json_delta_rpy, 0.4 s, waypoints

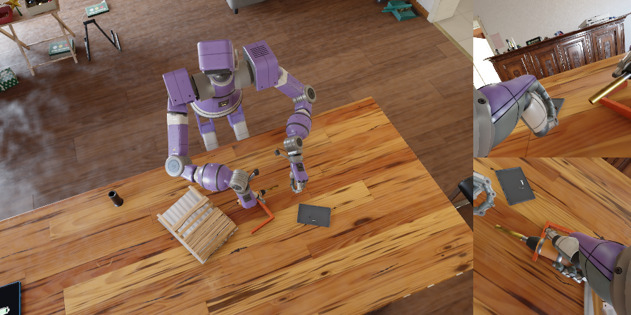R 476 -42 840, -56 8 -83, 83 9 -55, 0, tips 66 96 78, 21 31 75, 5 28 62, -11 27 53. L 524 167 820, 40 -31 -86, -91 -10 -39, 0, tips 18 -39 106, 19 -52 108, 7 -45 62, -10 -43 56. Base. Camera 1224 -250 2397, -52 12 -84, 34 94 -7

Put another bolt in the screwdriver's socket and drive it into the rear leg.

{"right": {"position": {"x": 0.2, "y": 0.0, "z": 0.8}, "rotation": {"roll": 0.1, "pitch": -0.2, "yaw": 0.0}, "thumb": {"thumb_x": -1.6, "thumb_y": -0.2, "thumb_z": 1.4}, "index": {"index_x": -0.5, "index_y": 0.1, "index_z": -5.5}, "middle": {"middle_x": 0.5, "middle_y": 2.0, "middle_z": -2.9}, "ring": {"ring_x": -0.2, "ring_y": 2.6, "ring_z": -3.1}}, "left": {"position": {"x": -39.5, "y": -32.2, "z": 15.3}, "rotation": {"roll": -4.9, "pitch": -9.0, "yaw": 8.2}, "thumb": {"thumb_x": 1.7, "thumb_y": -10.6, "thumb_z": -6.6}, "index": {"index_x": 2.4, "index_y": 9.1, "index_z": -5.4}, "middle": {"middle_x": 0.0, "middle_y": 0.7, "middle_z": 0.8}, "ring": {"ring_x": 0.0, "ring_y": 0.0, "ring_z": -0.1}}, "base": {"forward": 0.0, "left": -0.3, "turn_left": 0.0}}
